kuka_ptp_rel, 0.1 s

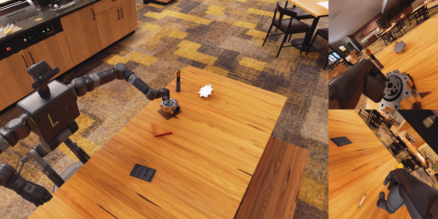R joints 93 86 -70 109 94 -72 4, 429 -403 303, 0 0 -100, 94 34 0, 11, tips 17 29 106, 17 65 108, 6 44 74, -10 40 66, -21 39 60. L joints 77 77 -89 86 31 -85 110, 439 678 147, 9 33 -94, 1 -94 -33, 0, tips 21 -44 81, 18 -48 125, 6 -43 74, -10 -40 66, -22 -39 59. Torso joints 276. Base. Camera 1228 -563 1383, -41 61 -67, 84 54 -2

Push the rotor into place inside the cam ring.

R: GRIP(10.5)
L: PTP_REL {A1 -0.29, A2 -0.12, A3 -0.06, A4 -0.19, A5 -0.06, A6 0.24, A7 0.26}
